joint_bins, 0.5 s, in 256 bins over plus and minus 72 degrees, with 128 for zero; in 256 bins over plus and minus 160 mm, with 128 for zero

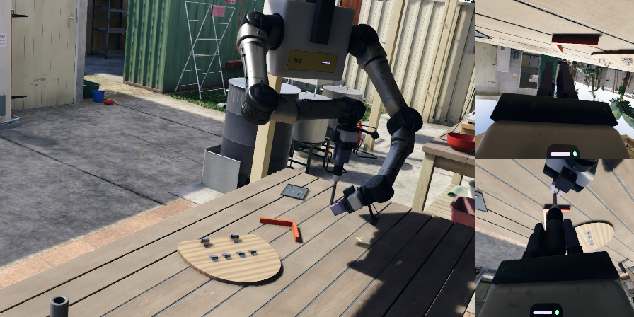R joints 56 19 -87 111 58 -94 12, 368 2 298, 0 0 -100, 98 -20 0, 31. L joints 44 16 -89 61 110 -66 -110, 381 15 112, -55 -52 -65, 68 -73 0, 12. Torso joints 570. Base. Camera 1803 -1072 801, -86 41 -30, 39 91 13

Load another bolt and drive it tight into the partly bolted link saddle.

130 131 130 131 130 126 128 0 128 128 130 123 129 125 122 45 128 128 128 128
